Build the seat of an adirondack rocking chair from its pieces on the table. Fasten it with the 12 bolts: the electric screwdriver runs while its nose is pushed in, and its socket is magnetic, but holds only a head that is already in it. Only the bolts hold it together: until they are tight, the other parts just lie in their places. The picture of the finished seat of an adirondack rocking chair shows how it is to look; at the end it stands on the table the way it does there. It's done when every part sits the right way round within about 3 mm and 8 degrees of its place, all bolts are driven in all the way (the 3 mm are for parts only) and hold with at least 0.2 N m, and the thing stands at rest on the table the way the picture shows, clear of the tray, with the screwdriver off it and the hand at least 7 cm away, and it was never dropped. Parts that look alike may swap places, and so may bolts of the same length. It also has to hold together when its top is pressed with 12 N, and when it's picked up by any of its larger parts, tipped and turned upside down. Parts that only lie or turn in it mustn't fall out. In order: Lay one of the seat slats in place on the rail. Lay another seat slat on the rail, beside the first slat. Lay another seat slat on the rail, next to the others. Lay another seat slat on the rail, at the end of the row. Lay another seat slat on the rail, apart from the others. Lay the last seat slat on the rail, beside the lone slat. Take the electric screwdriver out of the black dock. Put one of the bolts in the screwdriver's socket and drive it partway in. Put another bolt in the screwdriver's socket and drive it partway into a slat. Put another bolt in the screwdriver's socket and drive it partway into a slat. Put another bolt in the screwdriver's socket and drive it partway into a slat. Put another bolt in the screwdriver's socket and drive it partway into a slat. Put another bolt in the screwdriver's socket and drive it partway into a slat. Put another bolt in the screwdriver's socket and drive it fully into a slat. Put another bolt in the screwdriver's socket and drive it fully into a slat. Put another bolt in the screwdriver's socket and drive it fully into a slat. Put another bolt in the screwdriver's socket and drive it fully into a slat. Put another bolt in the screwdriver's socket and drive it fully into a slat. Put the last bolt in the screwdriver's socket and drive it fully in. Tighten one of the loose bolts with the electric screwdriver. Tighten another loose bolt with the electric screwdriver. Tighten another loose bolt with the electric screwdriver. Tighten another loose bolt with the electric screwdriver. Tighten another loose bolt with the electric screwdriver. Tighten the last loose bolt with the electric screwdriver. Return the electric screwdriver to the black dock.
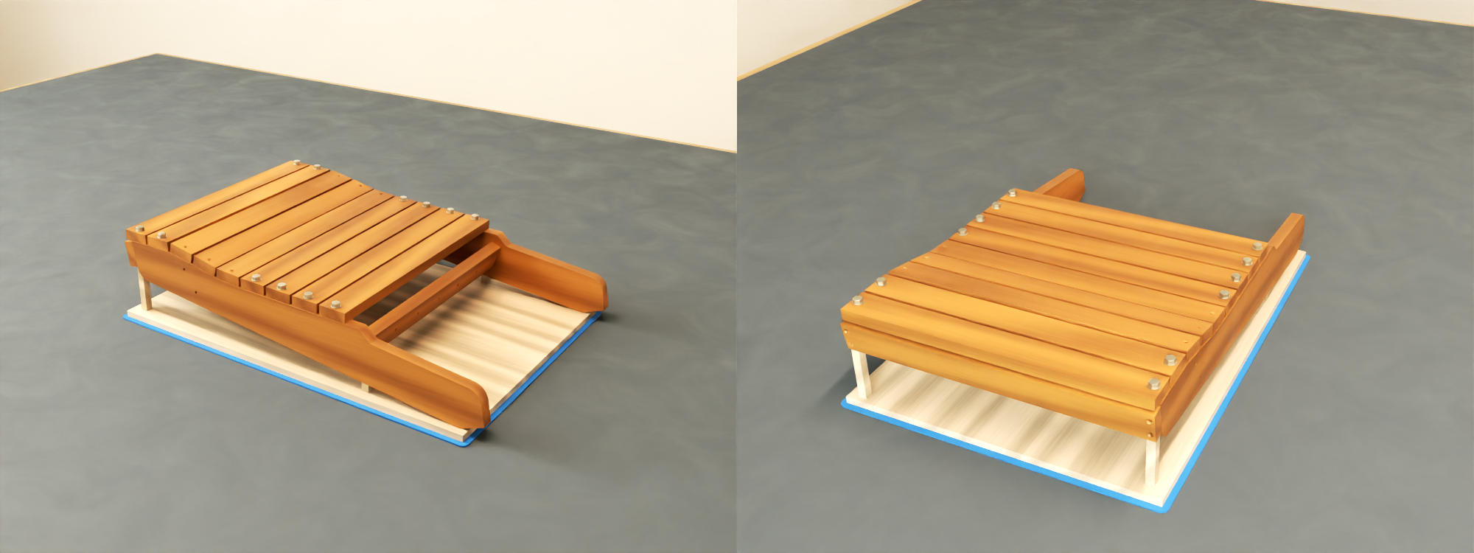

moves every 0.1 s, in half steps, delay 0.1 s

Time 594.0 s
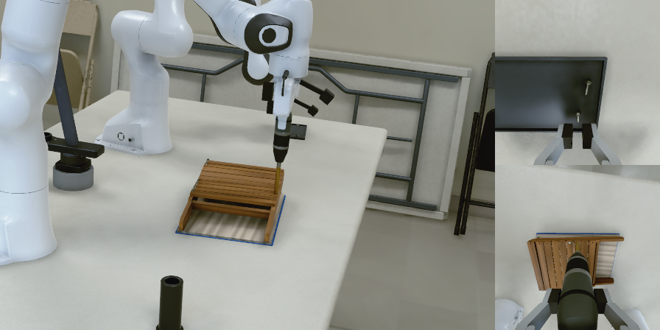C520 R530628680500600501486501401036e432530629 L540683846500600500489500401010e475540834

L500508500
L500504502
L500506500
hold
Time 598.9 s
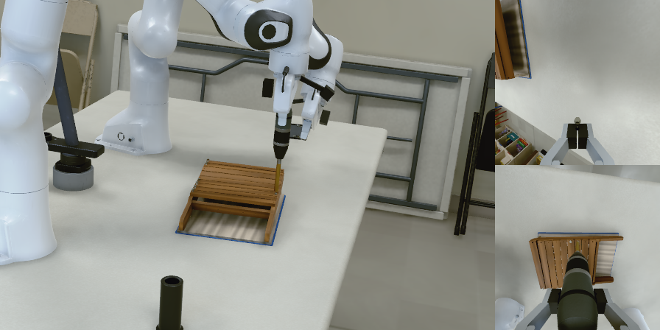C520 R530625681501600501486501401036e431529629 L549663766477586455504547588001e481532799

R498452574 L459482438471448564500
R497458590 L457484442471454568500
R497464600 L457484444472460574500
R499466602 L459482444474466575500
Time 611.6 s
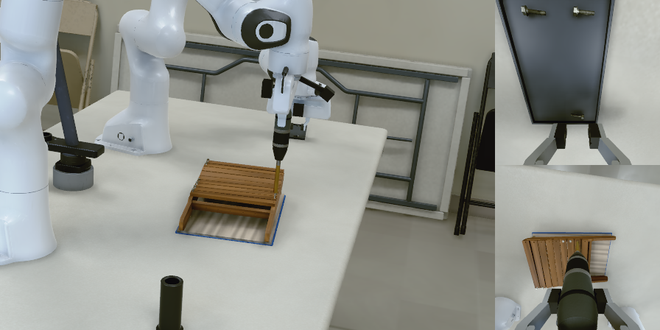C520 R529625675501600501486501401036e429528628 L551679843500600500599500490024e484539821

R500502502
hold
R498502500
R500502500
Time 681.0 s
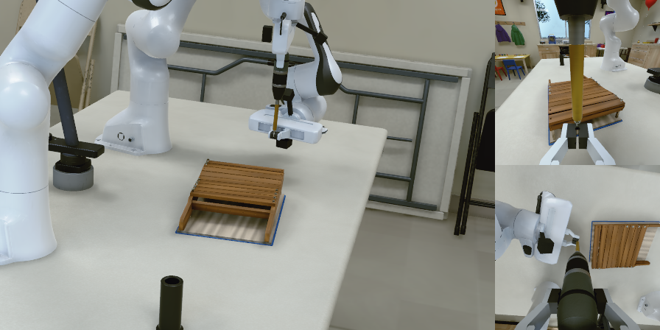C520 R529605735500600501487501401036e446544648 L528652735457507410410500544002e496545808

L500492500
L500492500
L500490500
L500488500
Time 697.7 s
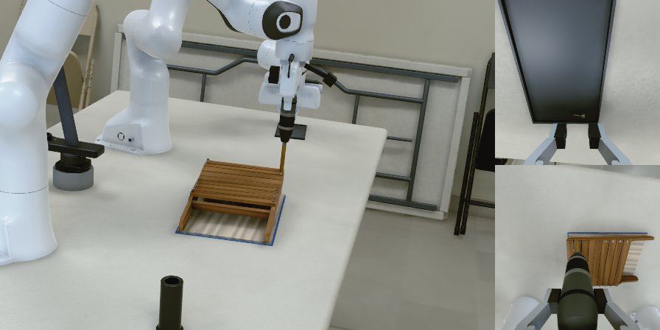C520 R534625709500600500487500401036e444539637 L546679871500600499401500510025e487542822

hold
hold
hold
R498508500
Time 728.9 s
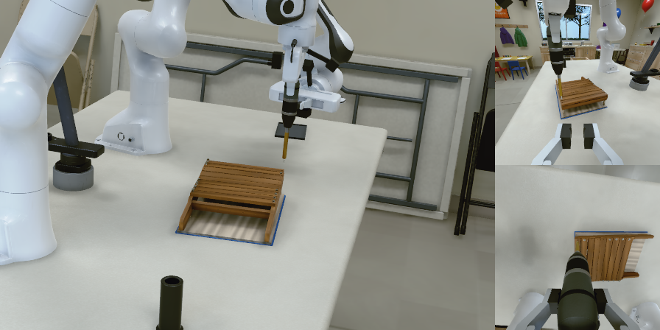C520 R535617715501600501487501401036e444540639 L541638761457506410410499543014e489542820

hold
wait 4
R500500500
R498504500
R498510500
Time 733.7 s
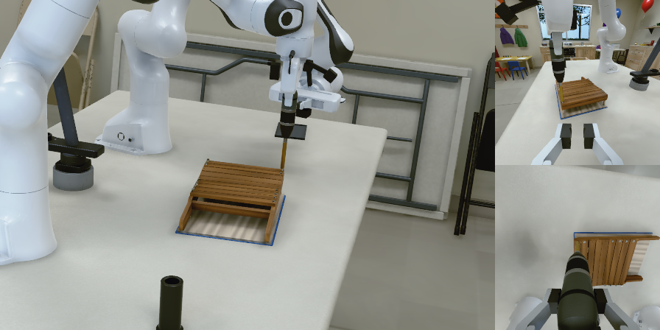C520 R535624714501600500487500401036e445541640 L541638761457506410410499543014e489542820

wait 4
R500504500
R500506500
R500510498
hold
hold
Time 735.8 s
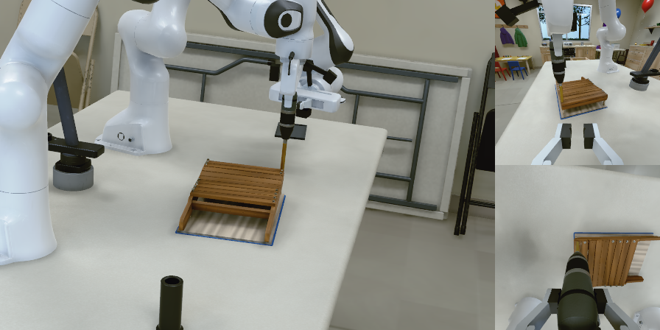C520 R535624714501600500487501401036e445541640 L541638761457506410410499543014e489542820

hold
hold
R500508500
hold
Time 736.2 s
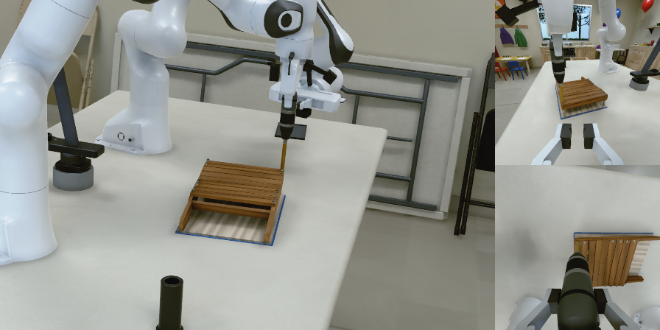C520 R535625714501600500486501401036e445541640 L541638761457506410410499543014e489542820

hold
hold
R500508498
hold
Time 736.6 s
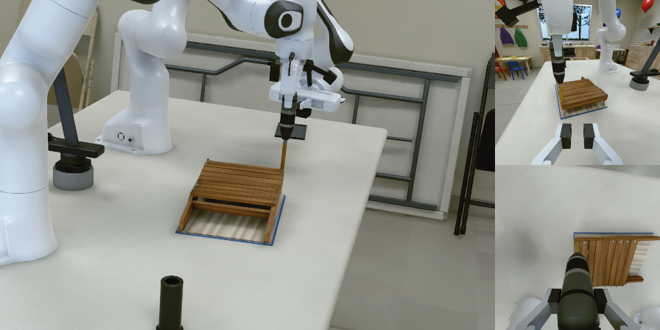C520 R535625714501600500487500401036e446541640 L541638761457506410410499543014e489542820

hold
hold
hold
R500508500
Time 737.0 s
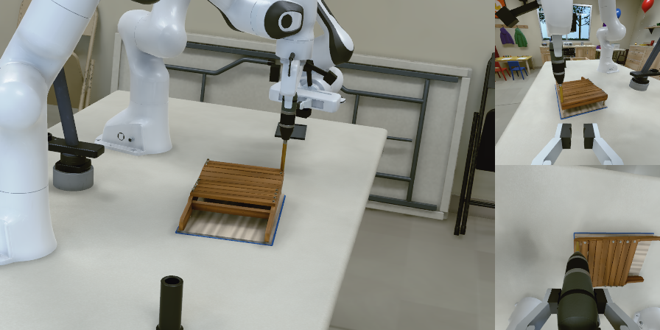C520 R535625714501600501487501401036e446541640 L541638761457506410410499543014e489542820

hold
hold
hold
hold
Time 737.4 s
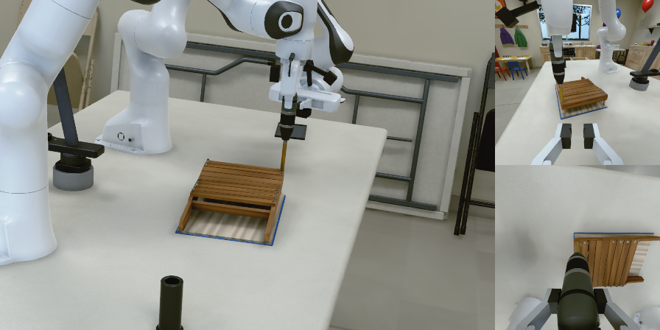C520 R535625714500600500487501401036e446541640 L541638761457506410410499543014e489542820

hold
R500508500
hold
hold
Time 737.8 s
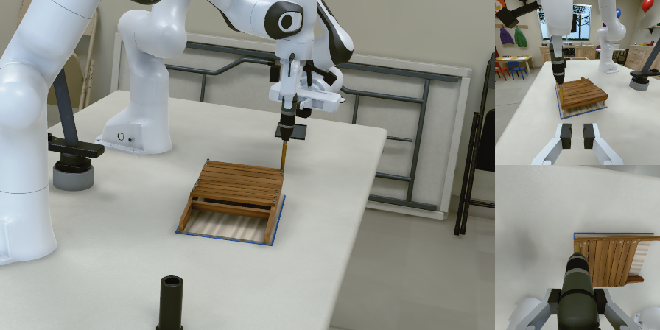C520 R535625714500600500487500401036e446541640 L541638761457506410410499543014e489542820

R500508500
hold
hold
R500508498
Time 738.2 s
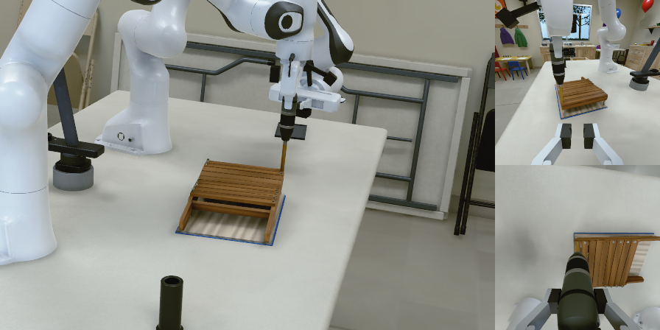C520 R535625714500600500487500401036e446541640 L541638761457506410410499543014e489542820

hold
hold
hold
R500508500
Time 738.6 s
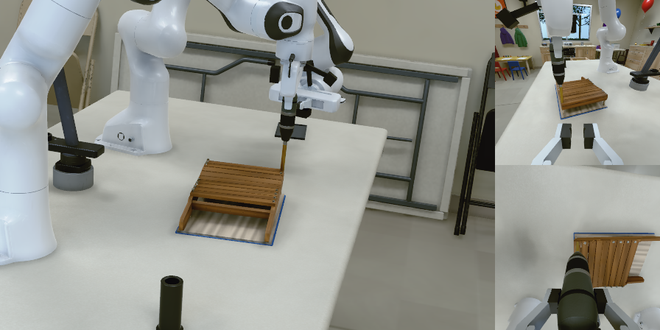C520 R535626714500600501487501401036e446541640 L541638761457506410410499543014e489542820

hold
hold
hold
hold
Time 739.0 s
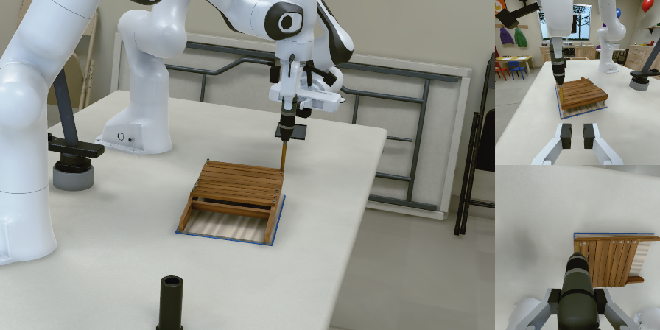C520 R535626714500600500487500401036e446541640 L541638761457506410410499543014e489542820

hold
R500502500
R500498500
R500498498
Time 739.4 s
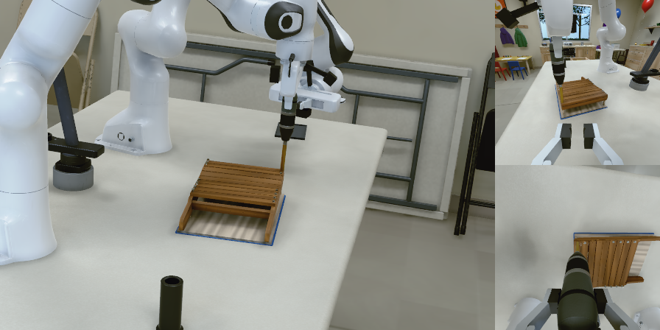C520 R535625714500600500487500401036e446541640 L541638761457506410410499543014e489542820

R500500498
hold
hold
hold
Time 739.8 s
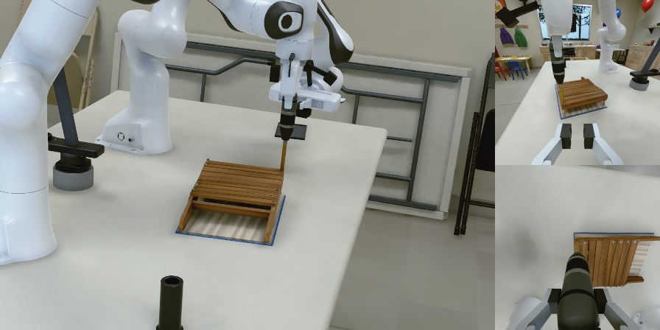C520 R535625714500600501487501401036e446541640 L541638761457506410410499543014e489542820

hold
hold
hold
hold
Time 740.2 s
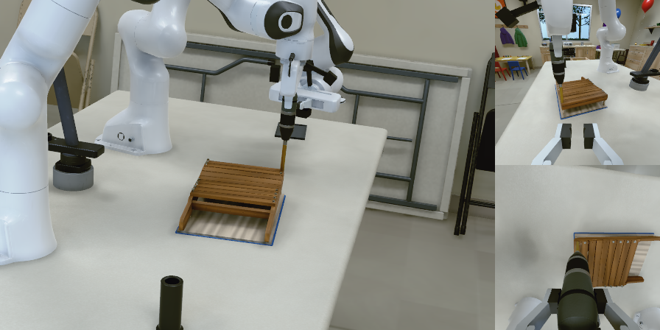C520 R535625714500600501487501401036e446541640 L541638761457506410410499543014e489542820

hold
hold
hold
hold
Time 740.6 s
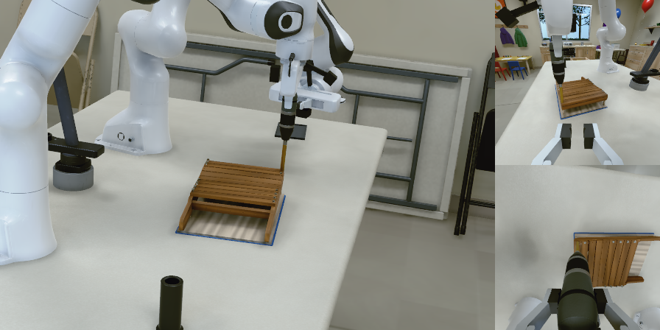C520 R535625714500600501487501401036e446541640 L541638761457506410410499543014e489542820

hold
hold
hold
hold
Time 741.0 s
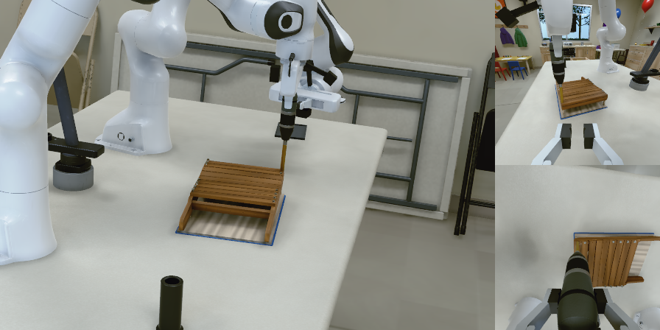C520 R535625714500600501487501401036e446541640 L541638761457506410410499543014e489542820

hold
hold
hold
hold
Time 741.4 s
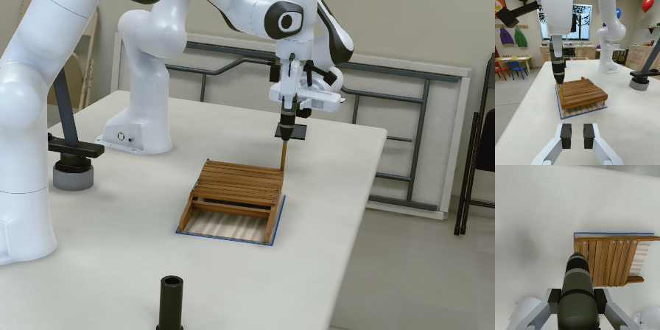C520 R535625714500600501487501401036e446541640 L541638761457506410410499543014e489542820

hold
hold
hold
hold
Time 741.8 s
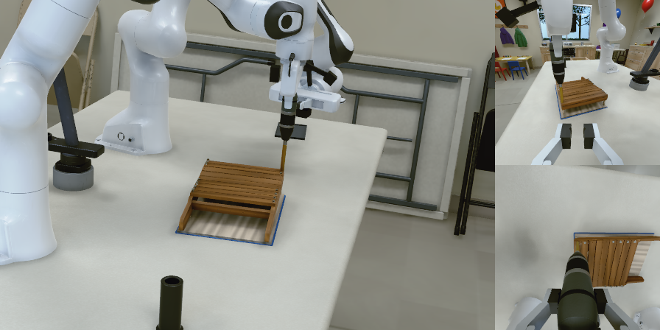C520 R535625714500600501487501401036e446541640 L541638761457506410410499543014e489542820

hold
hold
hold
hold
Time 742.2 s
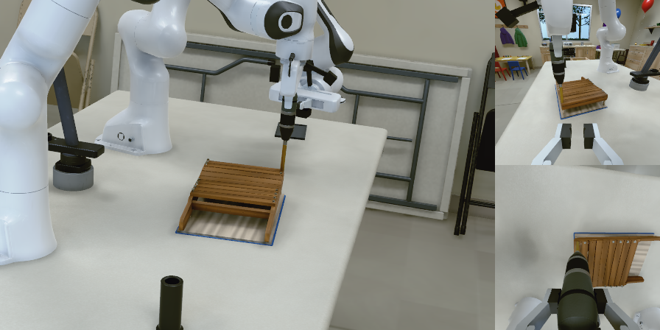C520 R535625714500600501487501401036e446541640 L541638761457506410410499543014e489542820

hold
hold
hold
hold
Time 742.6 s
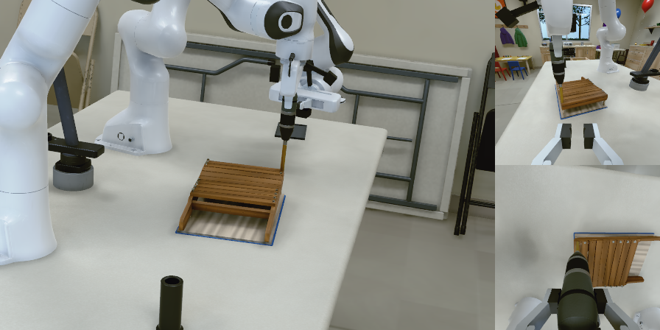C520 R535625714500600501487501401036e446541640 L541638761457506410410499543014e489542820

hold
hold
R500494500
R500484500
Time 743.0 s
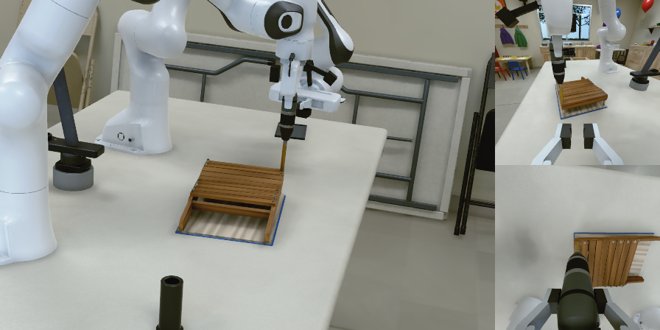C520 R535625714500600501487501401036e446541640 L541638761457506410410499543014e489542820

R500472502
R500462502
R492468504
R482476503
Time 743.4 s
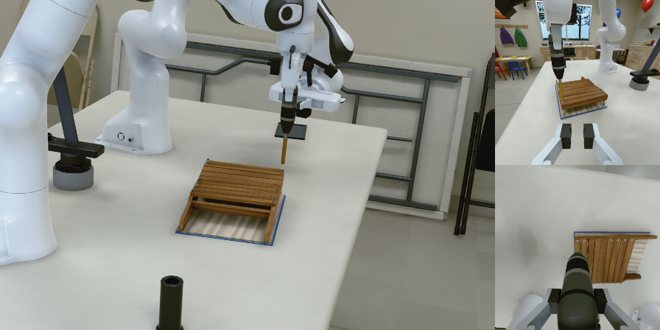C520 R535620714501600501486501401036e445540639 L541638761457506410410499543014e489542820

R458484504
R436492507
R420496510
R415498512
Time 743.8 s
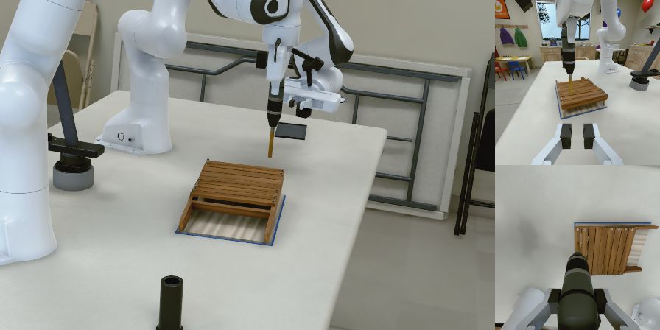C520 R524618716501600501486501401036e438535638 L541638761457506410410499543014e489542820

R413496513
R411496513
R414496510
R415498512
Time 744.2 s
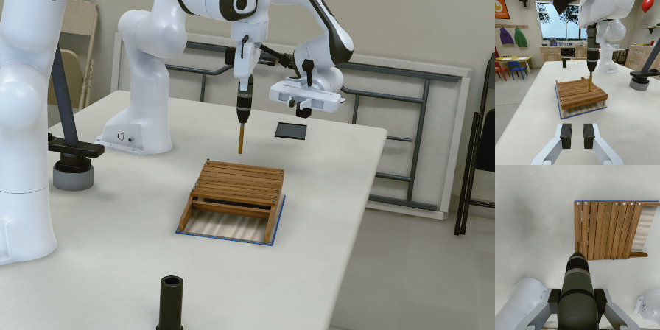C520 R505617719501600501486501401036e426529637 L541638761457506410410499544014e489542820

R424500510
R434502509
R456508504
R478514503
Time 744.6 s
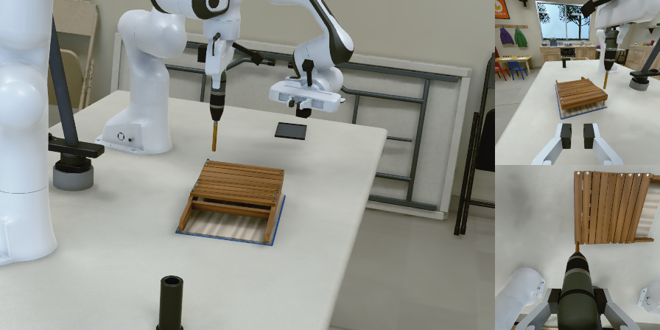C520 R489618721501600501486501401036e415525636 L541638761457506410410499543014e489542820

R494514500
R498510502
R500504502
hold
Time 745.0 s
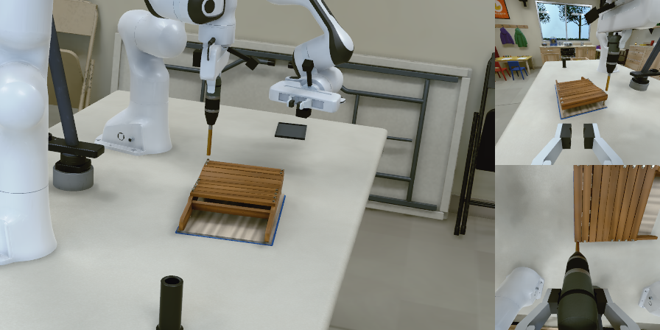C520 R488621721500600501486501401036e415525636 L541638761457506410410499543014e489542820

hold
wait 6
R500502498
R500504498
R500506498
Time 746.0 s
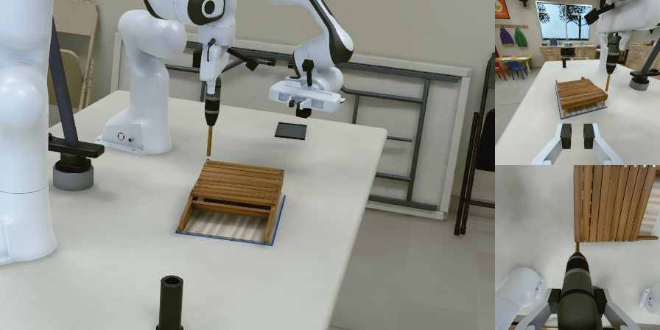C520 R488622721501600501486501401036e415525636 L541638761457506410410499543014e489542820

R500504498
R500504498
R500502498
R500504498
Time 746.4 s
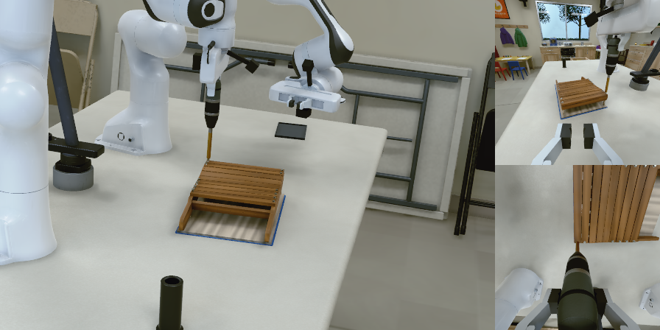C520 R488623721501600501486501401036e416525637 L541638761457506410410499543014e489542820

hold
R500500500
hold
hold
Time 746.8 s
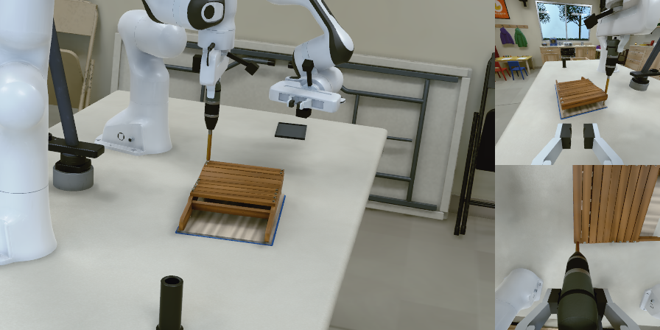C520 R488624721500600501486501401036e416525637 L541638761457506410410499543014e489542820

R500498500
hold
hold
hold
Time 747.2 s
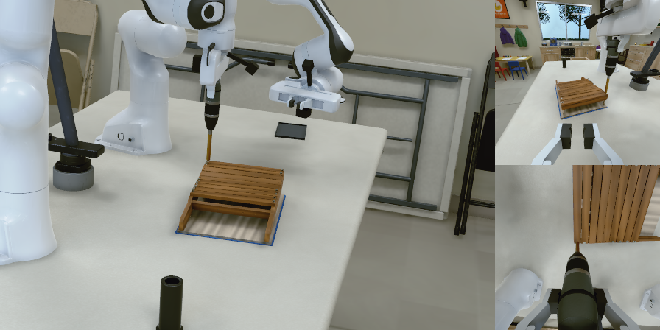C520 R488624721501600501486501401036e416525637 L541638761457506410410499543014e489542820

R500502500
R500506500
hold
R498508500
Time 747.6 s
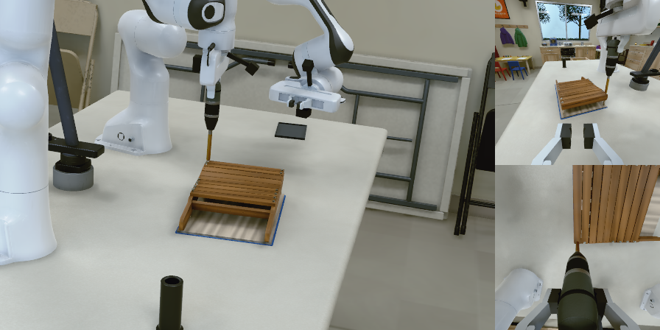C520 R488624721500600501486501401036e416525637 L541638761457506410410499543014e489542820

hold
R500508500
hold
R500508498
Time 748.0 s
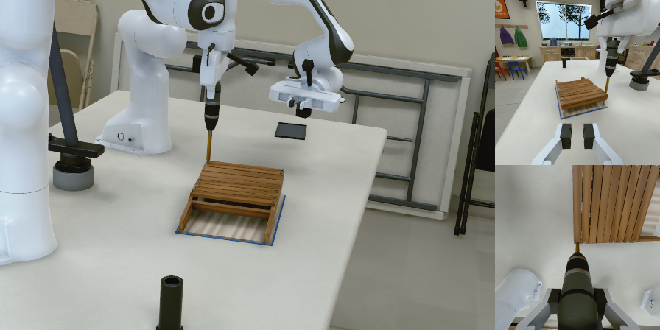C520 R488625721500600500487500401036e417525637 L541638761457506410410499543014e489542820

hold
hold
hold
R500508498
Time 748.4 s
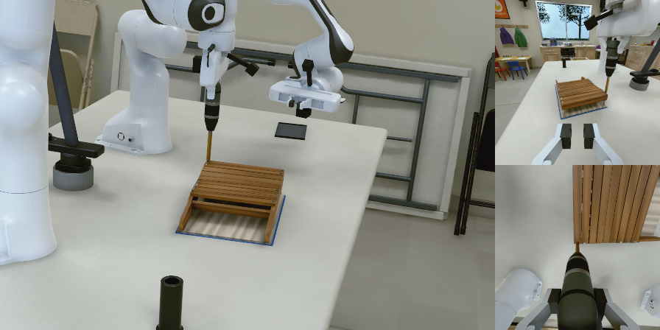C520 R488625721500600501487501401036e417525637 L541638761457506410410499543014e489542820

hold
hold
hold
hold
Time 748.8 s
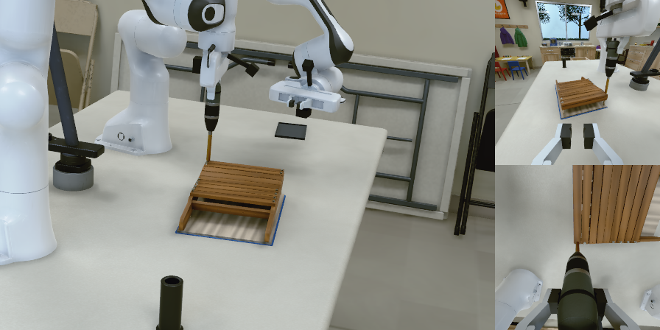C520 R488625721500600501487501401036e417525637 L541638761457506410410499543014e489542820

hold
hold
hold
R500508500
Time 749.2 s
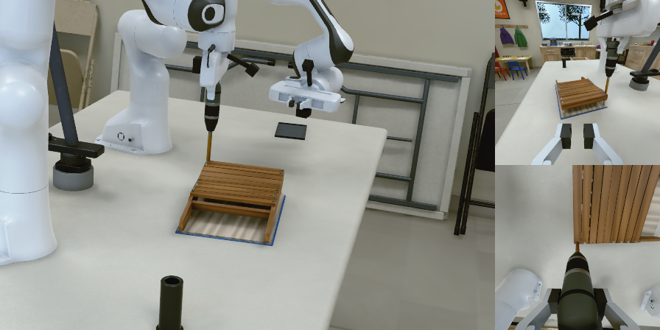C520 R488625721500600501487501401036e417525637 L541638761457506410410499543014e489542820

hold
hold
hold
hold
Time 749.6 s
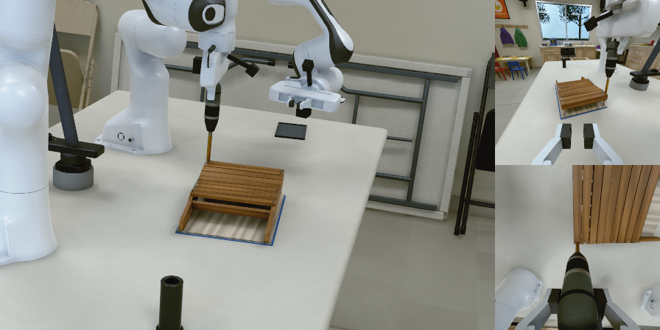C520 R488625721500600501486501401036e417526637 L541638761457506410410499543014e489542820

hold
hold
hold
hold
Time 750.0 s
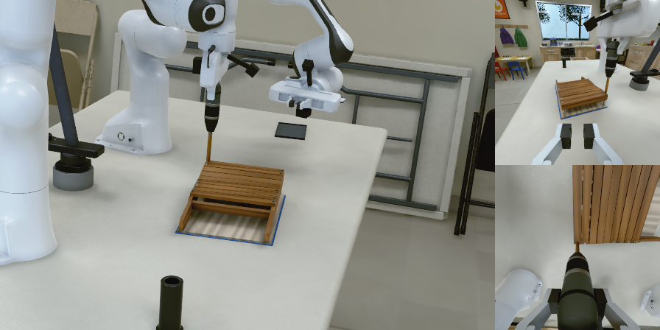C520 R488625721500600501487501401036e417526637 L541638761457506410410499543014e489542820

hold
R500506500
hold
R498508498
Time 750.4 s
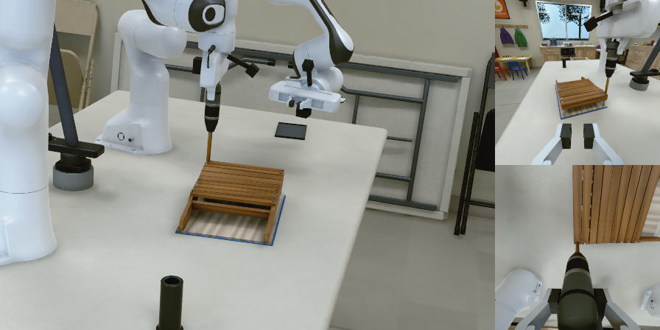C520 R488625721500600500486500401036e417526637 L541638761457506410410499543014e489542820

R498508498
hold
hold
hold
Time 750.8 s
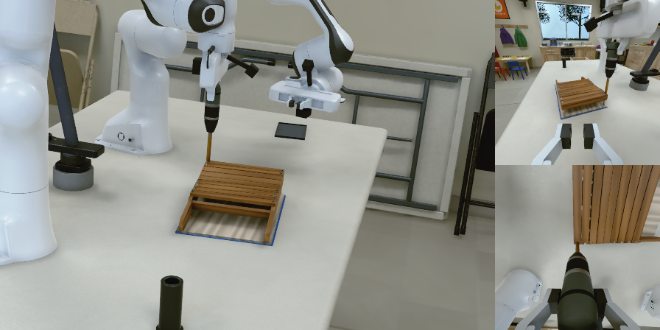C520 R488626721500600501487501401036e417526637 L541638761457506410410499543014e489542820

hold
hold
hold
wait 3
R500502500
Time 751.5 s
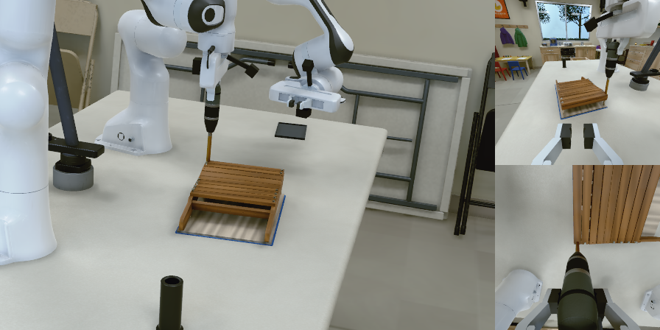C520 R488626721500600501487501401036e417526637 L541638761457506410410499543014e489542820

R498498500
R500504498
R500510498
R500510498
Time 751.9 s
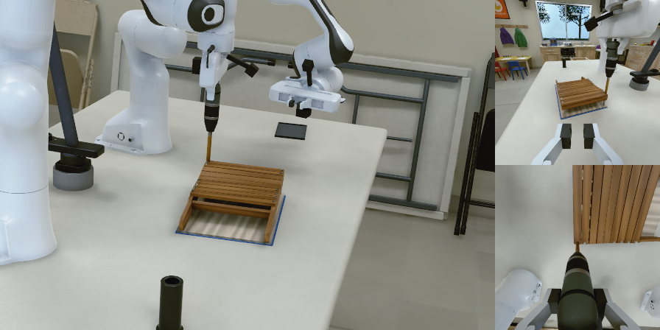C520 R488626721500600501487501401036e417526637 L541638761457506410410499543014e489542820

R500506500
R500500500
R500496500
R500498498
